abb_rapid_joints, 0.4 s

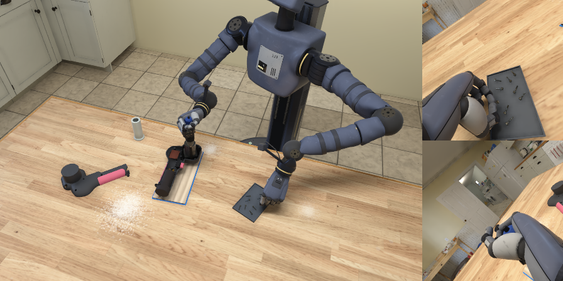R joints 51 16 -60 102 -17 -49 148, 633 87 237, 49 87 -4, 87 -49 8, 0, tips 37 64 103, 20 39 69, 5 37 69, -9 33 68, -22 31 67. L joints 95 73 -114 112 52 -51 82, 528 352 23, 1 -20 -98, -92 -38 6, 0, tips 18 -39 106, 19 -51 108, 7 -45 63, -10 -43 56, -22 -42 51. Torso joints 577. Base. Camera 1151 725 1016, -49 -52 -70, -73 69 0
T_ROB_R: MoveAbsJ [51.2,16.3,-60.3,101.9,-17.2,-48.5,147.9], vmax, fine, tool0;
T_ROB_R: g_MoveTo 0.0;
T_ROB_R: Set_thumb [37.3,64.1,102.8];
T_ROB_R: Set_index [19.9,38.6,68.7];
T_ROB_R: Set_middle [5.3,37.0,69.1];
T_ROB_R: Set_ring [-9.3,33.0,67.9];
T_ROB_R: Set_little [-22.1,30.7,66.9];
T_ROB_L: MoveAbsJ [94.6,73.1,-113.8,111.8,51.8,-50.7,81.8], vmax, fine, tool0;
T_ROB_L: g_MoveTo 0.0;
T_ROB_L: Set_thumb [17.9,-39.1,106.4];
T_ROB_L: Set_index [19.1,-51.3,108.0];
T_ROB_L: Set_middle [6.6,-44.6,63.2];
T_ROB_L: Set_ring [-10.2,-42.8,55.9];
T_ROB_L: Set_little [-22.3,-42.0,50.6];
Set_torso [576.8];
Set_base [0.0,0.0,0.0];

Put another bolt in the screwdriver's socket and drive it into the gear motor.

T_ROB_R: MoveAbsJ [52.3,16.4,-60.2,102.4,-16.0,-49.4,147.5], vmax, fine, tool0;
T_ROB_R: Set_thumb [34.6,74.3,96.6];
T_ROB_R: Set_index [20.2,44.6,52.7];
T_ROB_R: Set_middle [5.4,44.0,52.0];
T_ROB_R: Set_ring [-10.1,39.7,46.7];
T_ROB_R: Set_little [-21.7,38.7,45.4];
T_ROB_L: MoveAbsJ [95.0,72.6,-112.8,112.6,53.1,-51.5,83.7], vmax, fine, tool0;
T_ROB_L: Set_thumb [19.2,-51.6,98.8];
T_ROB_L: Set_index [22.1,-38.3,97.0];
T_ROB_L: Set_middle [6.6,-44.6,63.9];
T_ROB_L: Set_ring [-10.7,-43.3,56.5];
T_ROB_L: Set_little [-21.8,-42.0,51.0];
Set_base [-0.2,0.0,0.0];
